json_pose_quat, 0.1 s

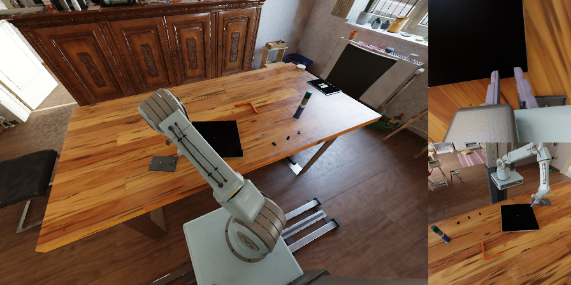R 560 80 33, -12 -32 -94, -94 35 0, 23. Base. Camera 11 155 745, 59 -25 -77, -39 -92 0
{"arm": {"position": [0.560, 0.080, 0.033], "rotation": [0.144, 0.563, -0.807, 0.100], "gripper": 0.023}, "base": [0.000, 0.000, 0.000]}

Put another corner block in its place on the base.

{"arm": {"rotation": [0.143, 0.564, -0.807, 0.099], "gripper": 0.038}}
